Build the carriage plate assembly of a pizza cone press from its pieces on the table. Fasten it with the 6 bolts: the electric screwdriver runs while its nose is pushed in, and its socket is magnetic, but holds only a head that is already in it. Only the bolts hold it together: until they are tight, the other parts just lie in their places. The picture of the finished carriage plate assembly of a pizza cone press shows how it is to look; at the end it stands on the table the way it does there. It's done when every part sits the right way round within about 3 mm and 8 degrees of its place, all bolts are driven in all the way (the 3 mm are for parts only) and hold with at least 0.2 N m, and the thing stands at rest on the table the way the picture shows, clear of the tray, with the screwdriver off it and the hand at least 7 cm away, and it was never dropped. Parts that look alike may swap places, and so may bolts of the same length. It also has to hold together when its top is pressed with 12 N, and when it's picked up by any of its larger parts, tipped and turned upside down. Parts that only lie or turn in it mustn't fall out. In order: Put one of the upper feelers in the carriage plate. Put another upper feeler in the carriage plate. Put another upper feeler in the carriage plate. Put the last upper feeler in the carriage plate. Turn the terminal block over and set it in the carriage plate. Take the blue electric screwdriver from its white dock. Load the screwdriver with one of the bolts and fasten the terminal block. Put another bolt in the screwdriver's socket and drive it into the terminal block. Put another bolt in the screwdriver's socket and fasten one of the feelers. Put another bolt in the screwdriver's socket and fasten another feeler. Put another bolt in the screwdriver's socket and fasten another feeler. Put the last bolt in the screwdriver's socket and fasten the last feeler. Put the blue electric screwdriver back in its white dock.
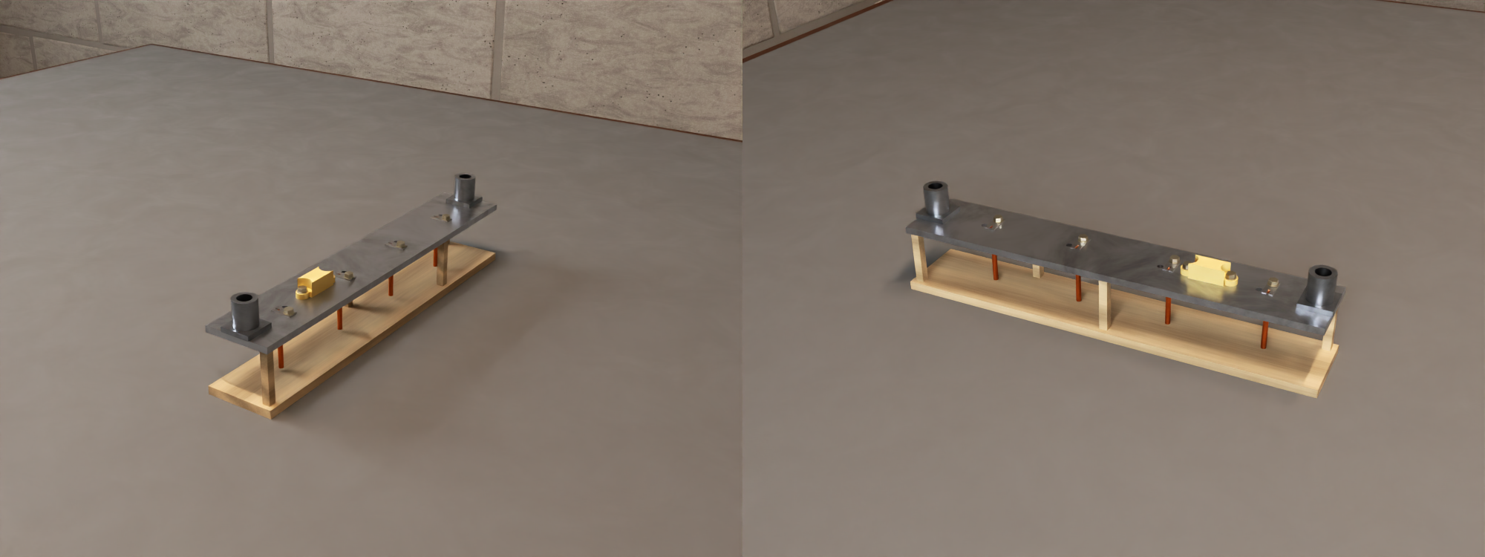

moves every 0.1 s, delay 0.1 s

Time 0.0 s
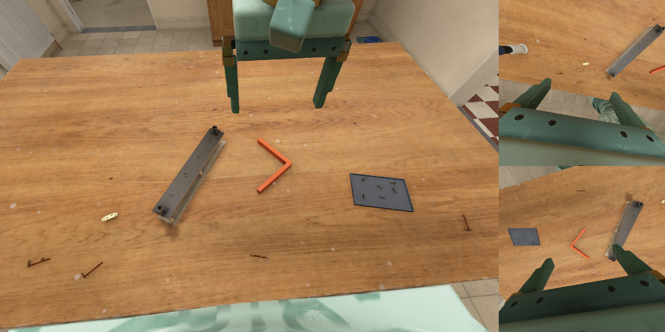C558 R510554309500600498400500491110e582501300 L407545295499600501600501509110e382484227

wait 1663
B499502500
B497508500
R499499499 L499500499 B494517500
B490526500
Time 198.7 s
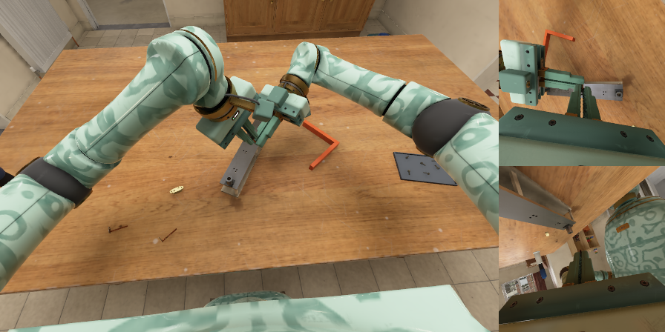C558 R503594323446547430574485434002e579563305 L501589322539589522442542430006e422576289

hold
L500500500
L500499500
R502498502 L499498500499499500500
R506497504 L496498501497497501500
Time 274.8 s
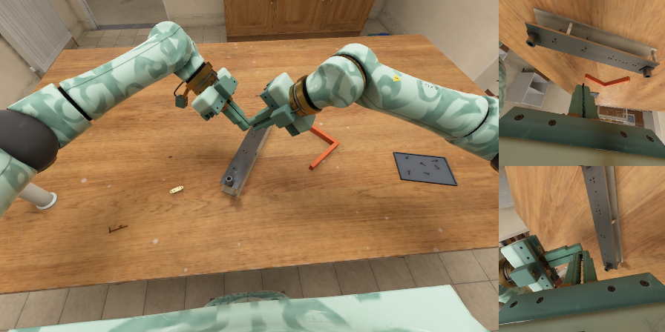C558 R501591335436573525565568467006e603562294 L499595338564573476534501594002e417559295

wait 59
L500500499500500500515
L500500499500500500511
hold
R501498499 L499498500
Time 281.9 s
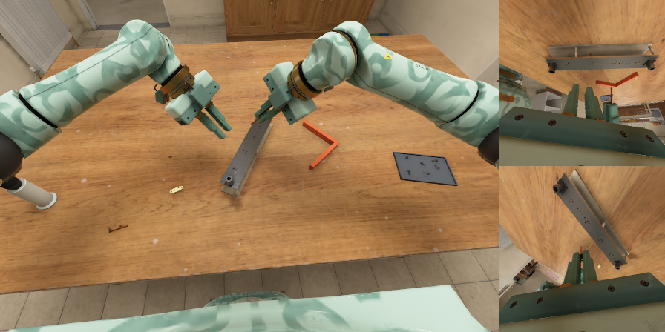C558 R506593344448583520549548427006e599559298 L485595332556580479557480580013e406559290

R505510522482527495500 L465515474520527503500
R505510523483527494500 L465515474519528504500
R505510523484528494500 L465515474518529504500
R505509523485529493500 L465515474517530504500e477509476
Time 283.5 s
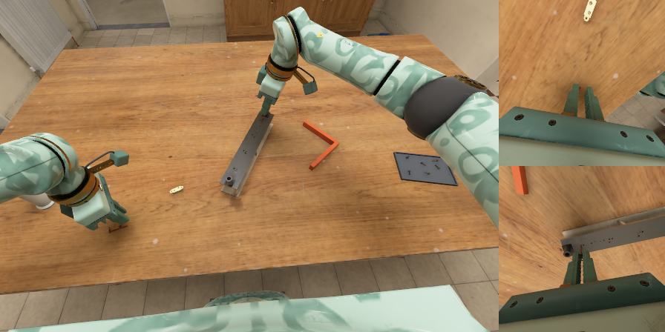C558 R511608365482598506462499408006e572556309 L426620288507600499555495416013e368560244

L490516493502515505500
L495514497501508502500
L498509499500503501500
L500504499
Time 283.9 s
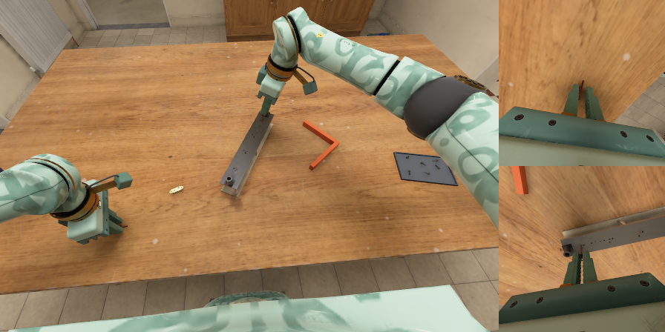C558 R511608365482598506462499408006e572556309 L421627285501600501537500407013e367561239

hold
hold
L500500500
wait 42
R500500500 L500501500
R500501500 L501504500
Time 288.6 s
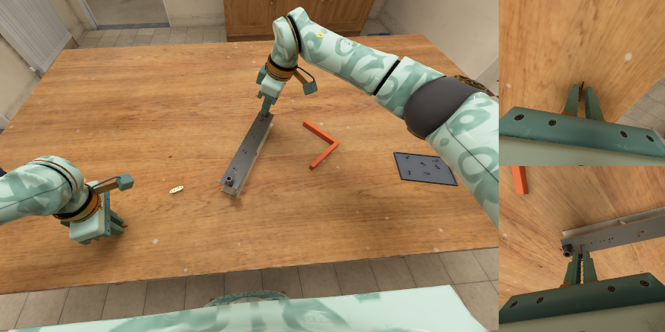C558 R511608365482598506462499408006e572556309 L421627285501600500537500407013e367561240

R500502499 L501505500
R500502499 L500504499
R501501499 L500502499
L500501500
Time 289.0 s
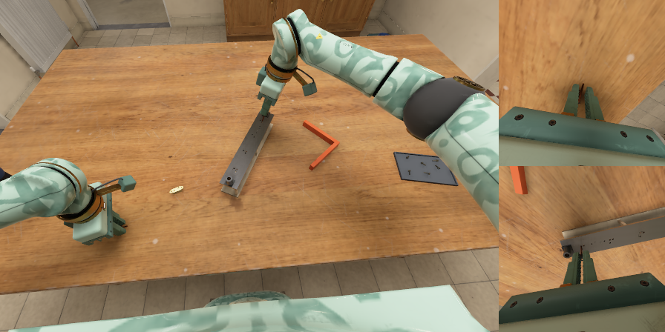C558 R511609365482598506462499408006e572556309 L422629285501600500537500407013e368562240

R501501499
hold
L500500499
hold
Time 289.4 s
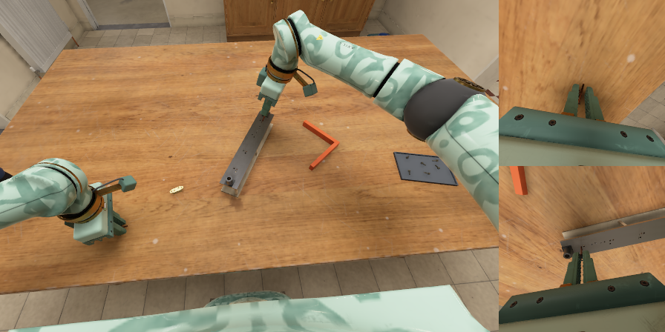C558 R511609365482598507462499408006e572556308 L422630285501600500537500407013e368563240

L500500499500500500487
hold
hold
hold
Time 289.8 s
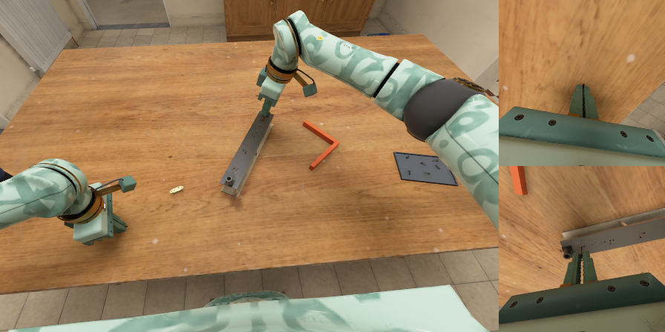C558 R511609365482598507462499408006e573556308 L422630285501600501537500407001e368562240

hold
hold
hold
hold
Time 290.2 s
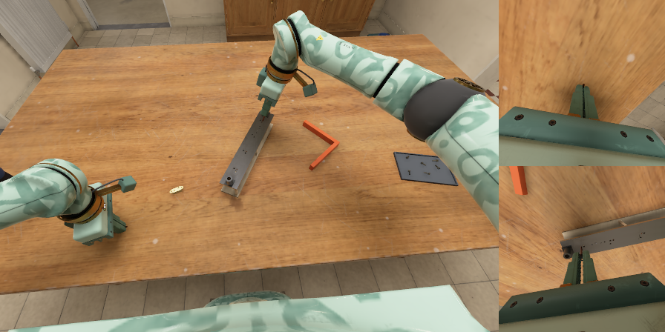C558 R511609365482598507462499408006e572556308 L422630285501600500537500407001e368562240

hold
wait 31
R500500500499500498500
R499500500497500495500
R498499501496500493500
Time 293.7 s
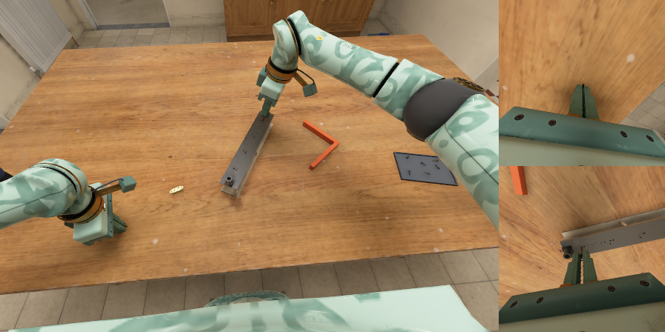C558 R511609365482598506462499408006e572556309 L422630285501600500537500407002e368562240

R497499501496500491500
R497500501496500490500
R497500501497500490500
R497500501497500492500
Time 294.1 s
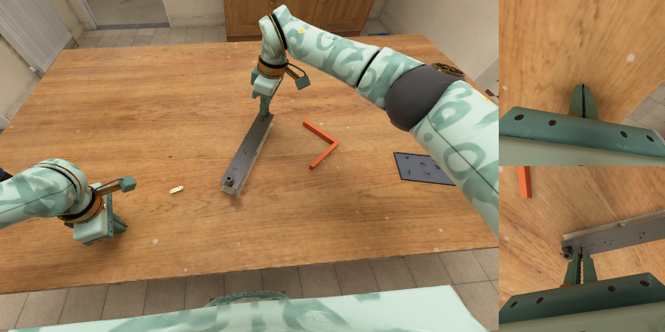C558 R510609366494600500462498408006e562552310 L422630285501600500537500407002e368562240

R498502500
R499505500
R500508500 L500500500
R500510500
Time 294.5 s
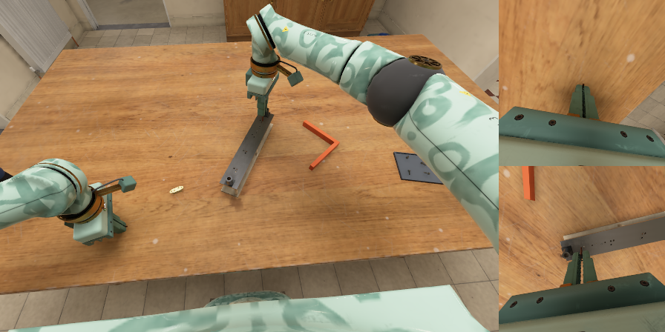C558 R509611366502600497461498408006e555550311 L422630285501600500537500407002e368562240

R500511500
R500511500
R500509500
R500507500
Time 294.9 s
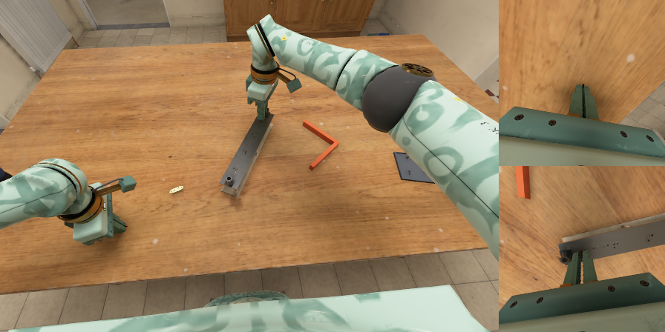C558 R509615366501600497461498408006e554553310 L422630285501600500537500407002e368562240

R500506500
hold
R501501500
hold
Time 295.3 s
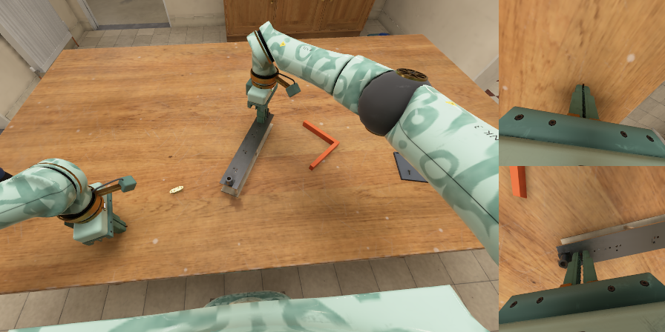C558 R509618366501600497461498408006e553554310 L422630285501600500537500407002e368562240

hold
hold
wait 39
R500500500500500499514 L500499500
R500500500500500499504 L500496500500499500500
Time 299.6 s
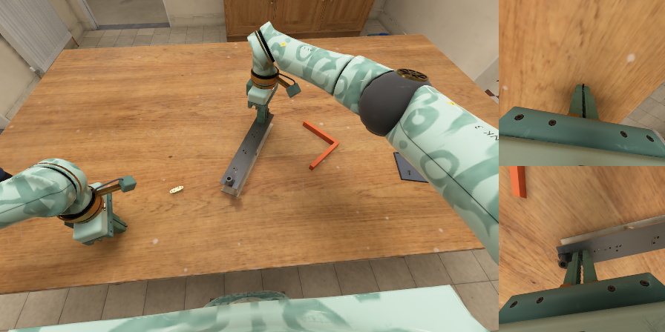C558 R509618366501600497461498408006e553554310 L422630285501600500537500407002e368562240

L501491500500497500500
L504486502499492499500
R500499499 L508483504497486498500
R500497499 L514482508495480498500
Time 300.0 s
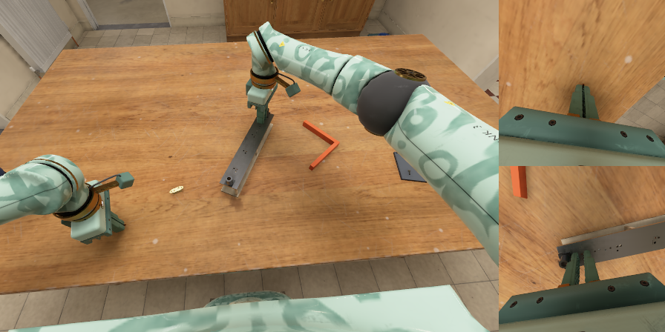C558 R509618366502600497461498408010e553554310 L422626285501600500542500409002e367561240

R501495500 L519483512493475498500
R500491500 L522485515492472498500
R499488498501499501500 L524487516492470499500
R497485493502496504500 L525487517492470500500
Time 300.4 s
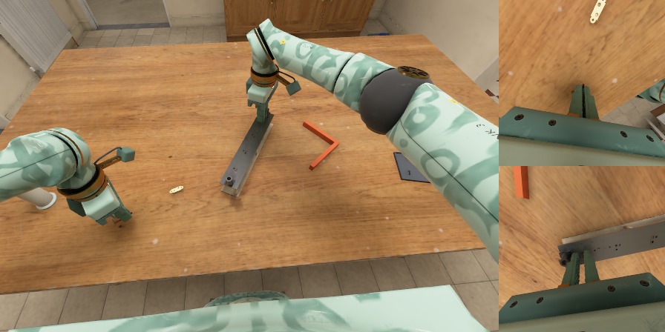C558 R509616366502600497461498408010e553553310 L430619290506600492570490430002e371563250

R494484487503492507500 L525487517491470500500
R490484479505486512500 L525487517491470500500
R486484471508481516500 L525488516490471501500
R484483466511478518500 L526487516490471502500e519496528
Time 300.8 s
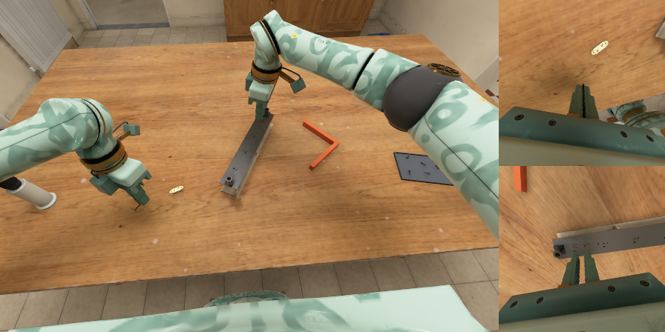C558 R507610361492600502473500404010e565553310 L440614298511598483593484468002e377562263

R483482462513476519500 L526487517490471503500
R481482461515476519500 L525487517489471504500
R481483462517477518500 L524487517489471504500
R481483462519477517500 L524487517488472505500
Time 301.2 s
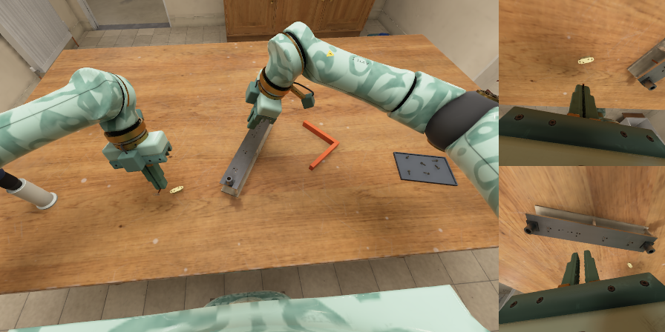C558 R499603346465593513504515401010e583560305 L451609306516595473598487512002e385560275

R481482461521478517505 L525487516488472506500
R482481461523480516500 L525487516488473506500
R482482463524482516500 L525487517488473507500
R481484469524483514500 L525487517487473508500e526488520
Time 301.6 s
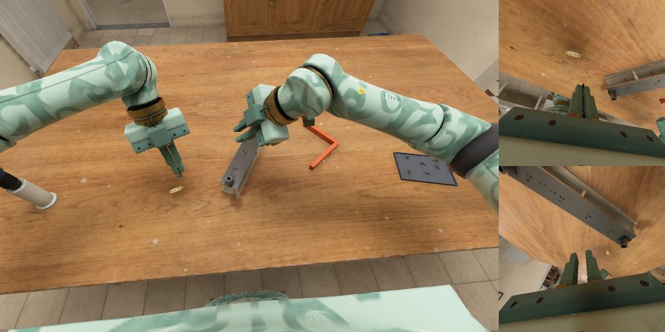C558 R492595330439576524526547416015e594569297 L461604313521591464586500552002e394554285

R482489476521486512500 L524487516487474508500
R483495485517490509500 L522488514488477507500
R485500492511494506500 L519490512490481506500
R490502497506497503500 L513493509493487505500
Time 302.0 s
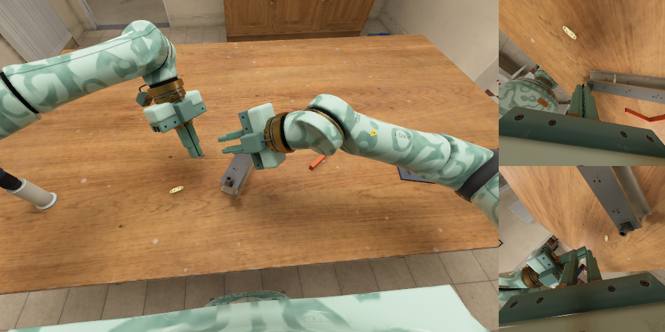C558 R484590320422556530530574440015e597576290 L471599321526585455560522577002e405548293

R494502500 L507496505496493503500
R497501501500500501500 L503497501498497501500
hold
hold
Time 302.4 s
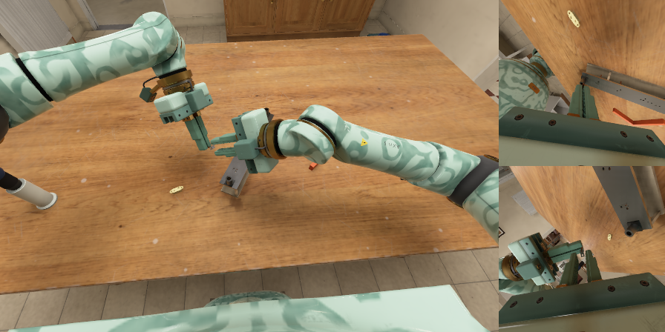C558 R481591319420552531529578445015e596579290 L475597323528583452548531582002e410546295

L500500500
hold
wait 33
R499500500
R497501500
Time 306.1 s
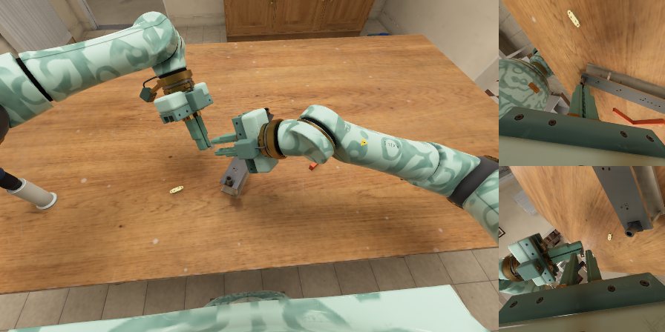C558 R481591320420552531529578445015e596579290 L475597323528583452548531582002e410546295

R495503501
R494504501
R495503501e496500503
R497501500
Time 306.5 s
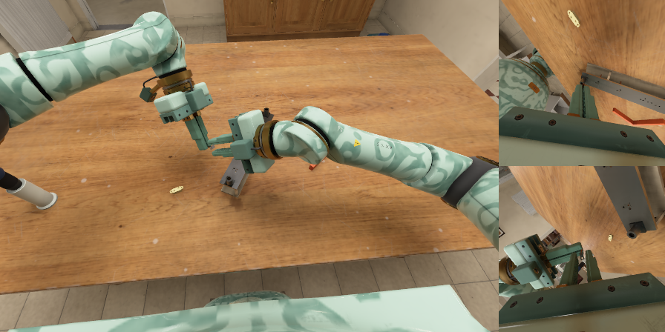C558 R479593320420552530529578445015e594580290 L475597323528583452548531582002e410546295

R499500500
hold
R500500500500500500485
hold
hold
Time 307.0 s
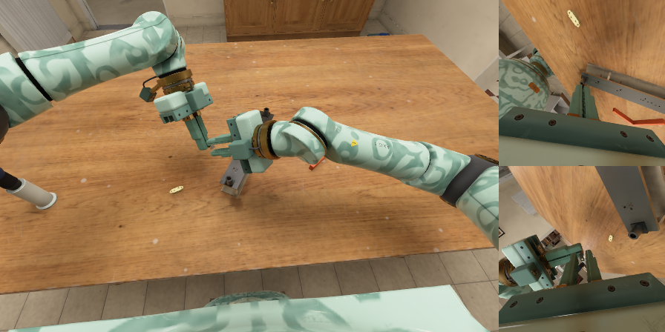C558 R478593321420552531529578445006e593579291 L475597323528583452548531582002e410546295

R500499499
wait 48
L500500499500499500514
L500500499500499500511
hold
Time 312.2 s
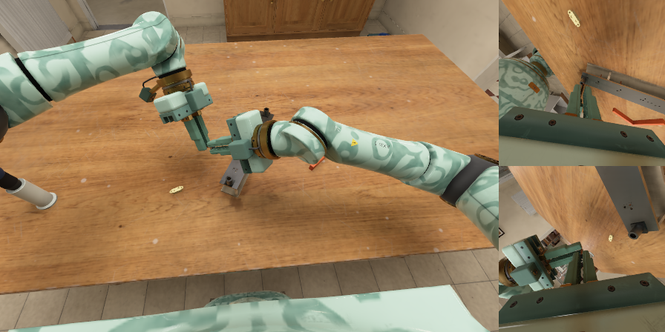C558 R478593320420552530529578445006e593579291 L475597323529583452548531582016e410546295

hold
L500499500
R503498499499501499500 L499496501
R506498500496502498500 L497494502501501500500
R511498504491505497500 L493495502504503500500
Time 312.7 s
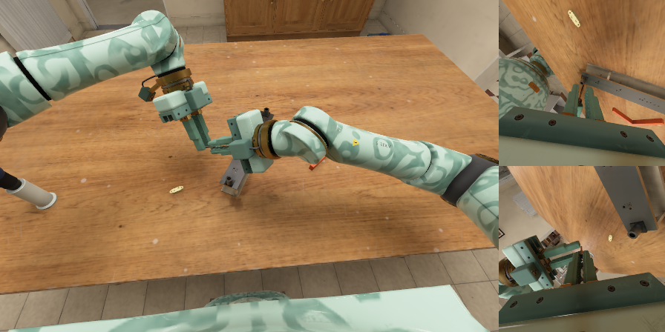C558 R479592320421553531529577443006e593579291 L475596324529583452548531582013e410546295

R515501510485509495500 L488500501507506501509
R518504518479513492500 L483509495511510501500
R520507524476516490500 L479519489516514501521
R521509527475519488500e491479517 L475527485519517502500
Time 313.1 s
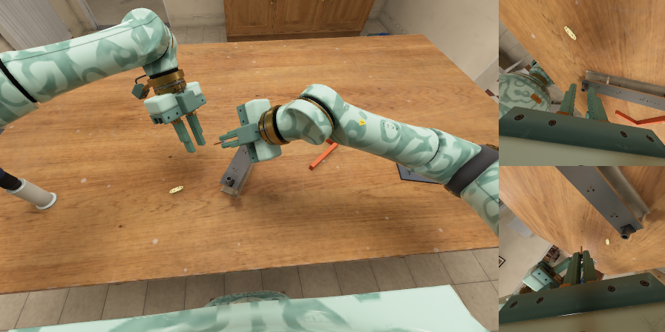C558 R486594326430566527525558423006e594575293 L469598323523589461557521580035e406545293

R521509527475521488500 L474531483519519503500
R521509527477522487500 L474533482519521505500
R521509527479523487500 L475532482518521506514e477522477
R521509528481524486500 L479530485516519506500
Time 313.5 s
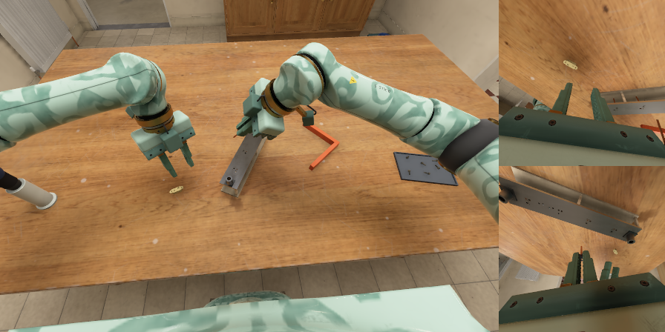C558 R495598338451585519505524403006e590567299 L459611315510598483577504564049e394552285

R520510527482525485500 L484528489514517506500
R518510523485524486500 L489524494510512505500
R514511516489520488500 L494519497506508504500
R509512509493515491500 L497513498
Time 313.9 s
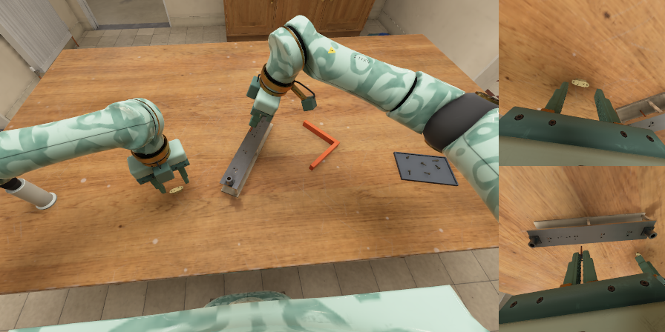C558 R503603349474596509473502404006e581560305 L453622311500600499589500546050e388560277

R505512504497509494500 L499507499
R502509501499504497500 L500503500
R501506500
hold
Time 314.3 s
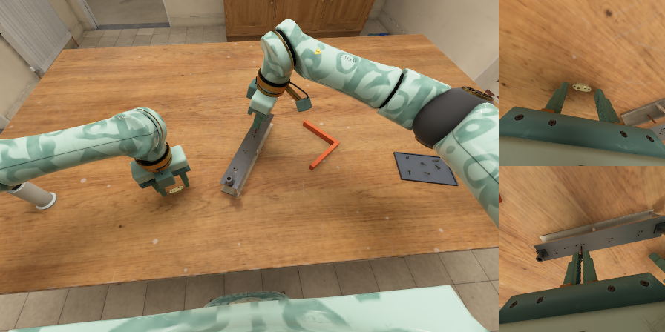C558 R505607350482598507462499408006e577559307 L452625311499600500590501544050e388562276

hold
hold
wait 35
R500500500 L500503499
R499502500 L499506499
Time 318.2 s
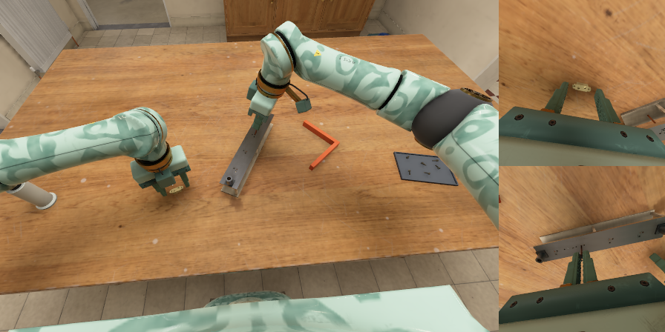C558 R505608351482598507462499408006e577559307 L452625311499600500590501544050e388562277

R499502499 L499507500
R500502499 L500506500
L501504499
R501501499 L501503499
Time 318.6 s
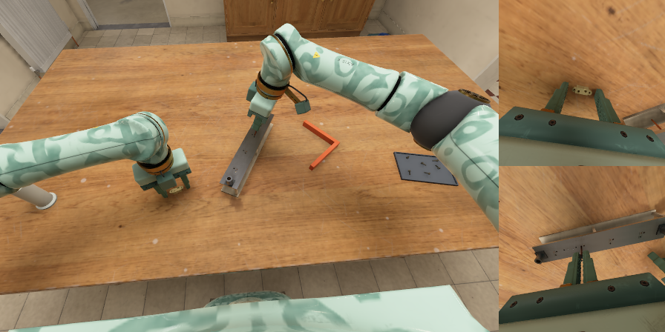C558 R505609351482598507462500408006e577560307 L452628311499600500590501544050e389564276

L500501500
hold
R500500500 L500499500500500500460
L500499500500500500460
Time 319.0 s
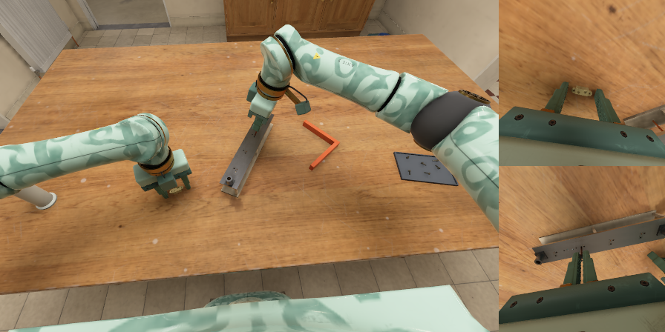C558 R505609350482598507462500408006e577560306 L452629311499600500590501544050e389564276

L500499500500500500462
hold
L500500499
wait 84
R499499500498500497500
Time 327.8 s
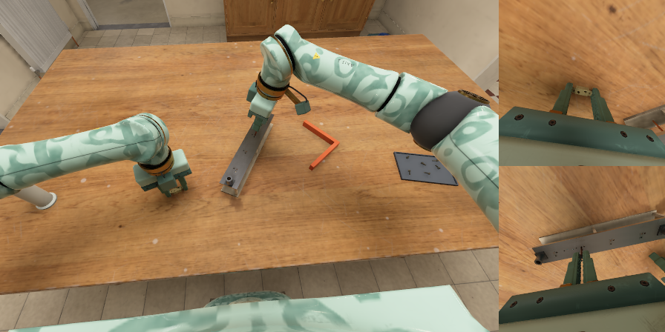C558 R505609351482598507462499408006e577560306 L452629311499600500590501545035e389564276

R498499500497500493500
R497499501496500491500
R497500501496501490500
R497500501496501491500
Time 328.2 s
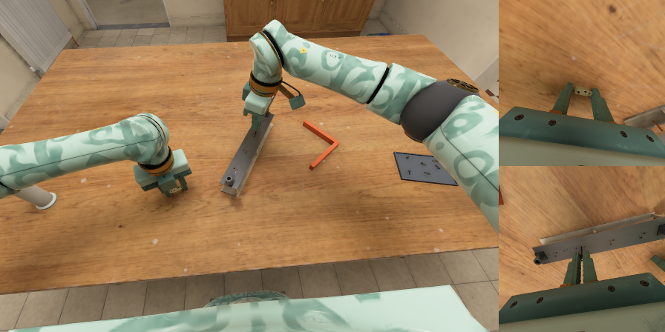C558 R504609351491600502462499408006e571557308 L452629311499600500590501545035e389564276

R497501501497500492500
R499502500
R500504499500500498500
R500508499
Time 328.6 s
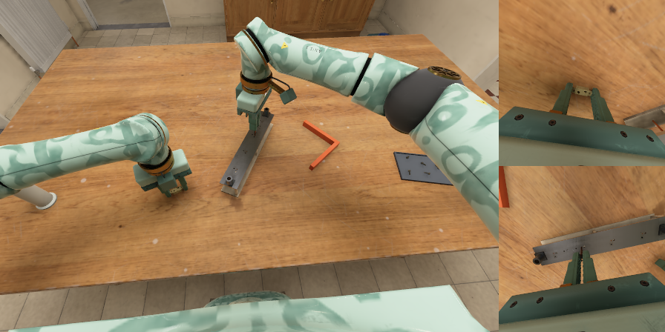C558 R503610351501600498461499408006e564553310 L452629311499600500590501545035e389564276

R500510500
R500511500
R500510500
R500510499
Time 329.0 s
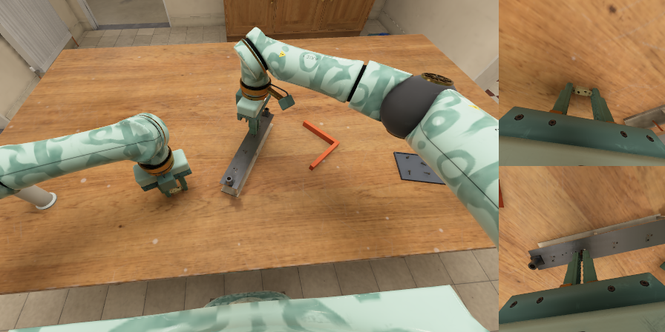C558 R503614351501600498461499408006e563555310 L452629311499600500590501545035e389564276

R500508499
R500505500
R500503500
hold
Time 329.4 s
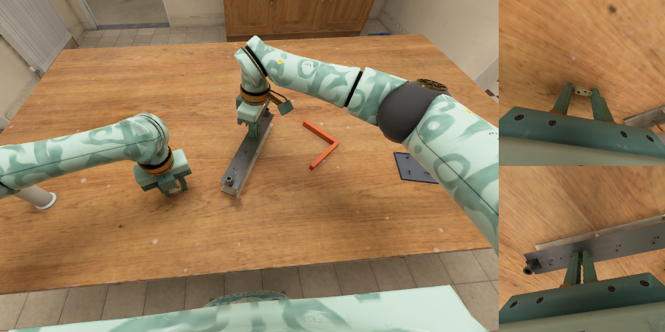C558 R503617351501600499461499408006e562558309 L452629311499600500590501545035e389564276

hold
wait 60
R500500499500500500514 L500499500
R500500499500500500504 L500496500
L502491499501501498500
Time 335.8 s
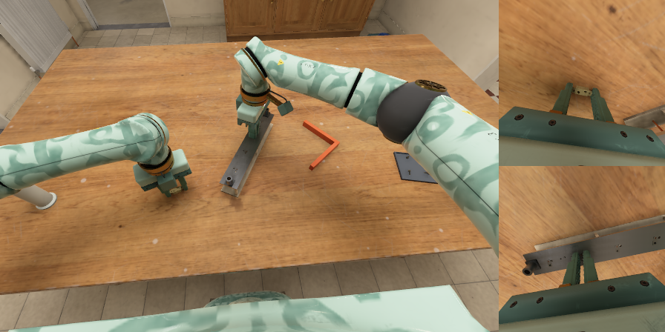C558 R503618351501600498461499408013e562558309 L452629311499600500590501545035e389564276

L505486498501503494500
R500499500 L509483497501505490500
R500497500 L516482494502508484500
R500495499 L523482492503510480500
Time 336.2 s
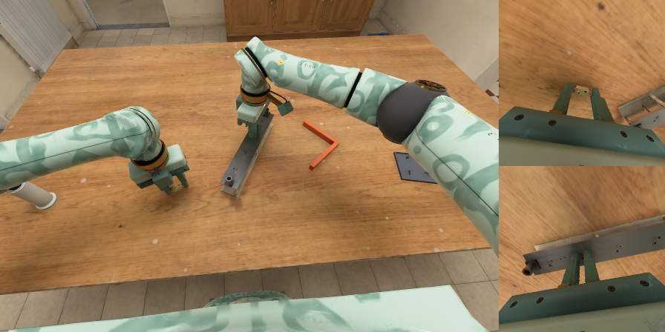C558 R503618351501600498461499408010e562558309 L455623310510600502591490539035e386563274

R500491499 L528483491504510477500
R501488499500499501500 L530484492506510476500
R502485497500497504500 L530485493507511476500
R502483493500494509500 L530484494507511476500
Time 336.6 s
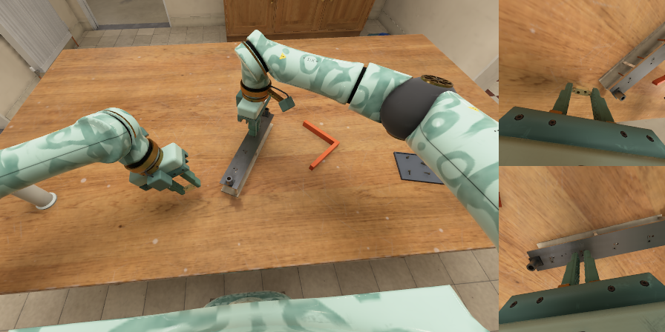C558 R503614351500600499462499407010e563556309 L466616307541591505588459524035e382566267

R503483488500488515500 L531483495508510476500
R505482485501484521504 L531483496509509476500
R506481482502481525500 L531482499510508476500
R506481480504480528503 L529481503511507477500
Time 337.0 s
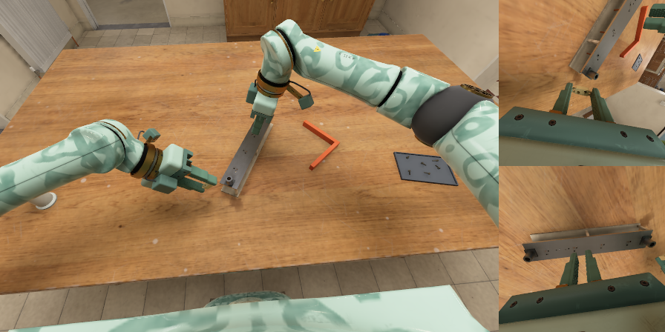C558 R505606346476597498481493402014e576558307 L479609305570571506571430505035e381571261

R507480479506480529500 L528481506511506477500
R508479479508481529500 L526481509512506476500
R508478479510482529500 L525481512512505476500
R508478479512484530506 L523481514513504477500
